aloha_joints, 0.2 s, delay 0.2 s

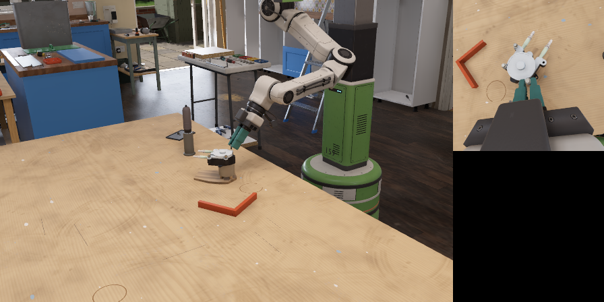R joints -109 59 101 97 -66 -47 14, 728 317 110, 62 -2 -79, -4 -100 -1, 11. Torso joints 486. Base. Camera 1448 1584 645, -45 -82 -36, -87 49 -4
[-1.899, 1.032, 1.759, 1.687, -1.152, -0.816, 0.238, 0.11, 0.486, 0.000, 0.000, 0.000]

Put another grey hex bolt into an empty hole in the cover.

[-1.897, 1.025, 1.765, 1.682, -1.135, -0.809, 0.236, 0.00, 0.486, 0.000, 0.000, 0.000]
